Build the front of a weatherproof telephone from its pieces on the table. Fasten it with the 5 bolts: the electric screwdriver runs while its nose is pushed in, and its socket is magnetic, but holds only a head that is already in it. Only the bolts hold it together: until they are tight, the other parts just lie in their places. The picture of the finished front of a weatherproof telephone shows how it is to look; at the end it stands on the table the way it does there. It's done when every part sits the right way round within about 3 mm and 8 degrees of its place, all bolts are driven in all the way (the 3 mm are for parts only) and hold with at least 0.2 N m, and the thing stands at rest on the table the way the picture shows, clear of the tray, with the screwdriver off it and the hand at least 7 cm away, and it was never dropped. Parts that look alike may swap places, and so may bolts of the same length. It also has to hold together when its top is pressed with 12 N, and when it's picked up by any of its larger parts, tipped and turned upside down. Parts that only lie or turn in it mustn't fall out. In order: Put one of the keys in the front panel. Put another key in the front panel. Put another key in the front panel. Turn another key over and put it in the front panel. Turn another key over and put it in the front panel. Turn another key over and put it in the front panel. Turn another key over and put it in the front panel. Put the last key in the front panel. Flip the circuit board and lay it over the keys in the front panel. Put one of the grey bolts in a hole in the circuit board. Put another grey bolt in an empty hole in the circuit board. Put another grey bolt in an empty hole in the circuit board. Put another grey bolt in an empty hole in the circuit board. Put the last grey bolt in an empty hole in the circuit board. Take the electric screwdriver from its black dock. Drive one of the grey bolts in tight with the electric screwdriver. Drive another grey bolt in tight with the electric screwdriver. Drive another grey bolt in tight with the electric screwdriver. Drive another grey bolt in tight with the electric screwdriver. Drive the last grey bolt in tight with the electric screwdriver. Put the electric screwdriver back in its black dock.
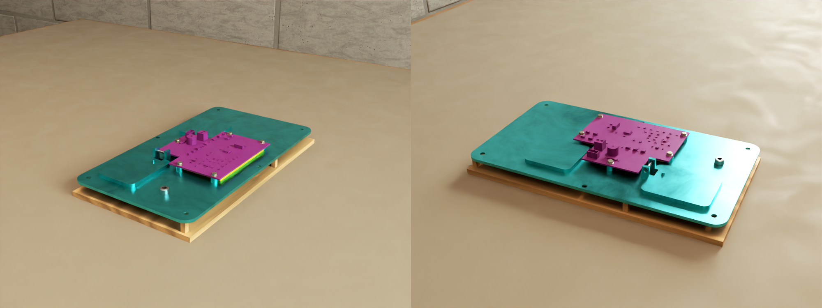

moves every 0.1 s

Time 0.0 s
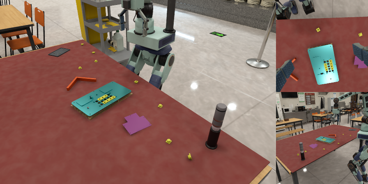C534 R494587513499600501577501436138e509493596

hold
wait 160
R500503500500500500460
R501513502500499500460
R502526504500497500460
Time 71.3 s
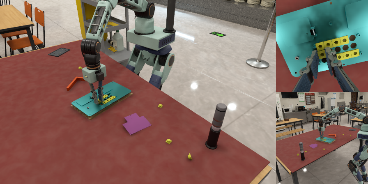C534 R448656467500600499567501574018e470546540

hold
hold
hold
hold
hold
hold
hold
hold
hold
hold
hold
hold
hold
R500501500
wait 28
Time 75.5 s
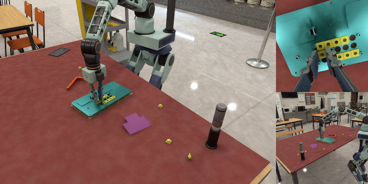C534 R448656467500600499567501574018e470546540

R500501500500500500514
R500501500500500500506
hold
R501501501
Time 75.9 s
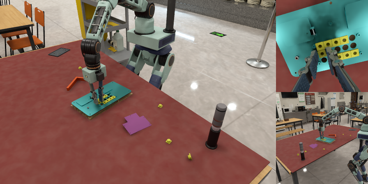C534 R448656467500600500567501574025e470546540

R500500500
R500495500
R500487499
R500484499
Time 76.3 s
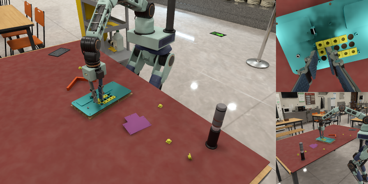C534 R448652467500600499567501574024e470544541

R500486499
R500492499
hold
hold
hold
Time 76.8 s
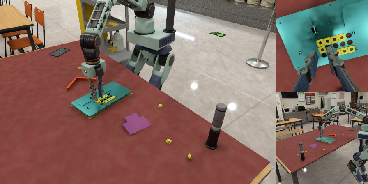C534 R448649466500600499567501574024e471542541

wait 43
R499499502
R496494510500501500500
R493490520
R489492534500502500500
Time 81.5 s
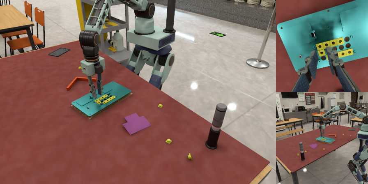C534 R447647471499600499568501573024e470538545

R487496544500502500500
R485499548500502500500
R485500549500503500500
R485499550501503500500
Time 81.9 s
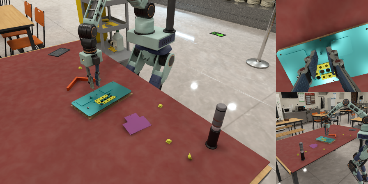C534 R440646491499600498571502571024e467525557

R485497551501502500500
R484498551501503499500
R484499550501503499500
R484500548501502500500
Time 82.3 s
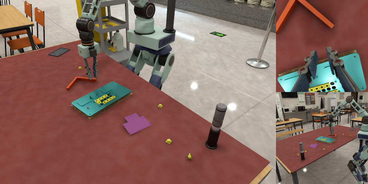C534 R434645514499600499574501568024e464516570

R484499548501502500500
R485498550501503500500
R486497549501503500500
R486496548500503500500
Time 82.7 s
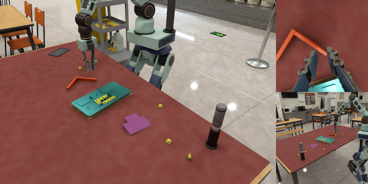C534 R427645535499600499576501565024e464511581

R485496549500503500504
R483497551501502500500
R482498552501502500500
R481499551501503500500
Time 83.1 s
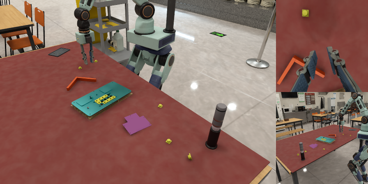C534 R420643557499600499578502562029e463507593

R483499549501503500500
R485498548501502500500
R486497549500502500500
R485497549500503499500
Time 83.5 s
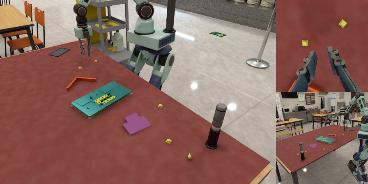C534 R413642579499600499581502559028e462505604

R484497548501503500500
R484499548501503500500
R484500550
R483500551500502500500
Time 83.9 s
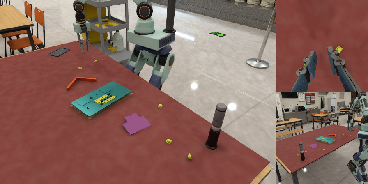C534 R406642601500600499583501556028e461506614

R484500549500503500500
R484499549501503500500
R483499549501503501500
R482500549501503501500
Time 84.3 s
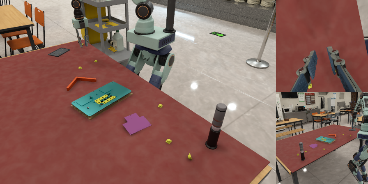C534 R399641623499600499585501552028e458508624

R482500549500503500500
R483500549500502500500
R484499549501502501500
R484498548501503500500
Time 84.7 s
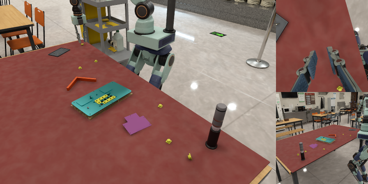C534 R391641644499600499587501549028e455513634

R484498548501503500500
R484499549500503501500
R486499548500502501500
R486500548501502500500
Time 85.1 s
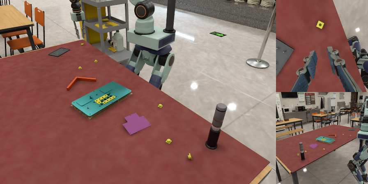C534 R384640666499600499589501545028e452520644

R487504542501503500500
R491512527
R496516511
R498510502
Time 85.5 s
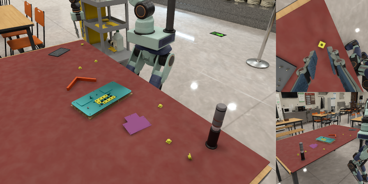C534 R380645678500600499590500543028e448528650

hold
hold
R500500500
hold
hold
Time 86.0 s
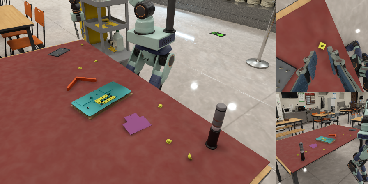C534 R380646678499600500590501543028e448528650

hold
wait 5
R500500500500501500500
R500502500500504500500
R500504500500508500500
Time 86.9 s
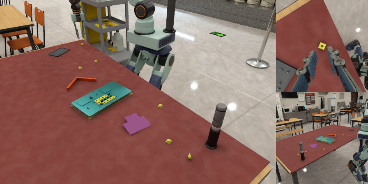C534 R380646679499600500592501539028e447528650

R500506501500510500500
R499506501500511500500
R500506501500511500500
R501507500500511500500
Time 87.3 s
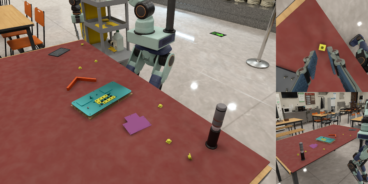C534 R380649679499600500597501523028e446529649

R500507499500511500500
R499507499500512500500
R499506500500512500500
R500506500500511501500
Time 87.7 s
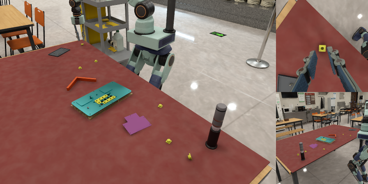C534 R380652678499600500600501505028e444531648

R500506500500511501500
R500507500500511500500
R500507500500511500500
R500508500500511500500
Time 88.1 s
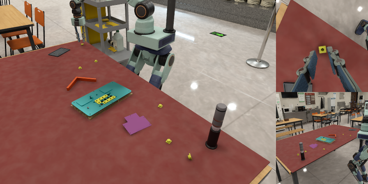C534 R380655678499600500599501488028e443532648

R500509501500511500500
R500510501500509500500
R500510501500505500500
R500509501
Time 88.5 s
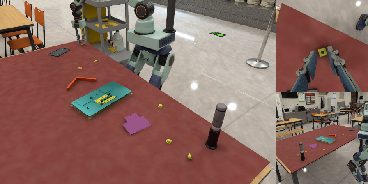C534 R380659678499600500597501477028e441534647

R500506500
R500503500
hold
R500501500
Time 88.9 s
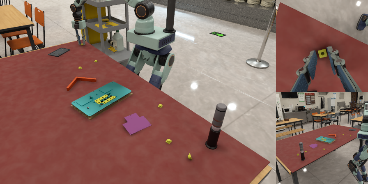C534 R380661678499600500597501477028e440535648

R500500500500500500484
hold
hold
hold
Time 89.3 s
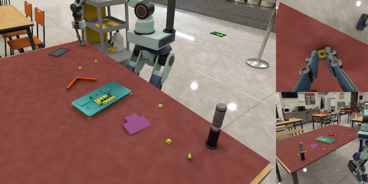C534 R380661678499600500597501477019e440535648

hold
hold
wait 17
R500497500
R501487498
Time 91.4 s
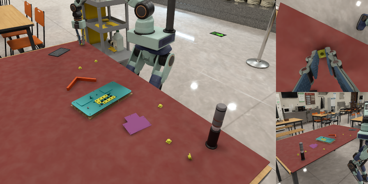C534 R380659678499600500597501477018e441535648

R503477494500499500500e507484489
R509474480500497500500
R514477466500495499500
R518484458500494499500
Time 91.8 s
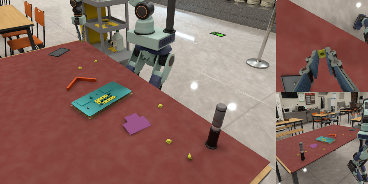C534 R385649668498600501598502483018e445525641

R519492454500493499500
R519497453500492499500
R519499452499492499500
R519500453499493499500
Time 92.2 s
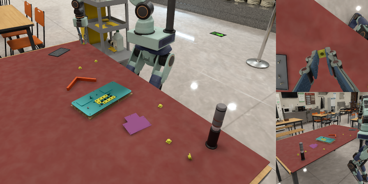C534 R393648647499600500600501494018e451516631

R520500453500493500500
R520500451500493500500
R519501451499493499500
R518501451499492499500
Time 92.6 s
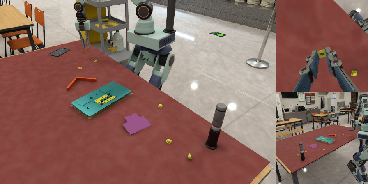C534 R402648626499600500600501505018e455510622

R518500452500492500500
R519498451500493500500
R519498452499493499500
R520499452499493499500
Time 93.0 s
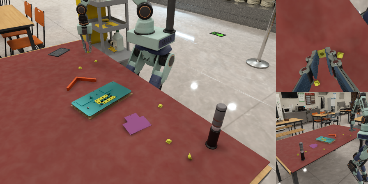C534 R410647605499600500599501517018e460507612

R521500452500493500500
R523500451500492500500
R523499451499492500500
R521500452499493499500
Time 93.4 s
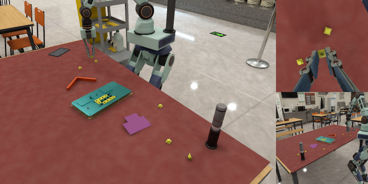C534 R420647583498600500596502528018e464505602

R519500452500493499500
R519499452500493500500
R519498454499493500500
R520499454499492500500
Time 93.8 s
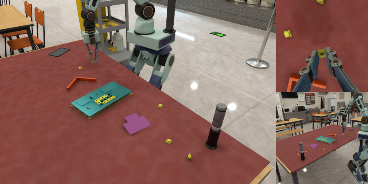C534 R428647563499600500592501538018e467505593

R521500455499492499500
R521500453500493500500
R520499452500493500500
R519499452499493500500
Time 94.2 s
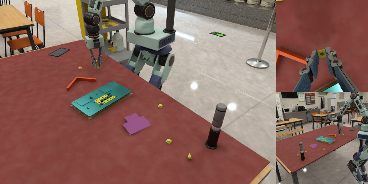C534 R437647542499600500587501548018e470507583

R518499451499493500500
R520499452499493500500
R521499452499492500500
R521499453499492500500
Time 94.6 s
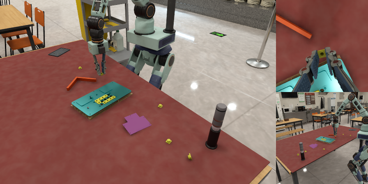C534 R446646521499600500581501558018e472510573

R521499453500493500500
R520500454500493500500
R518500455499493500500
R518499454499493500500
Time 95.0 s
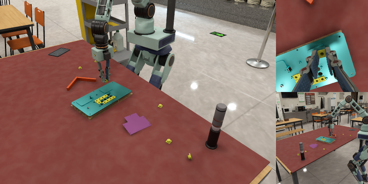C534 R455646500499600500575501567018e474516562

R519500453499493500500
R517505457499493500500
R512510464499494500500
R507516477
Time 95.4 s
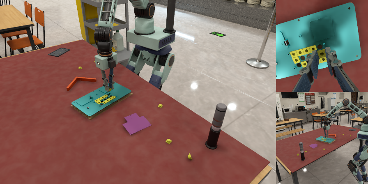C534 R461649483499600500568501573018e476525551

R503518490499499500500
R501511498
hold
hold
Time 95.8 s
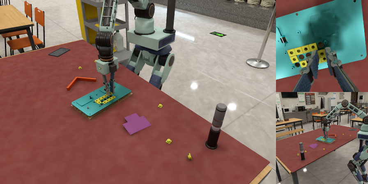C534 R462653481499600499568501574018e475529548

R499500501
hold
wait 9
R501500500
R502502499
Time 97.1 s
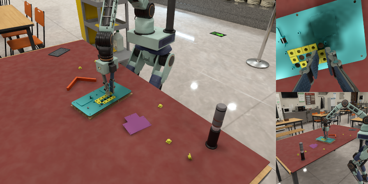C534 R462653482499600499568501574018e475529548

R503504499
R501505499
R500505500
R500505500
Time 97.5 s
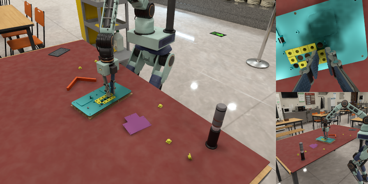C534 R462655481499600499568501574018e475530547

R500505500
R500500500
hold
hold
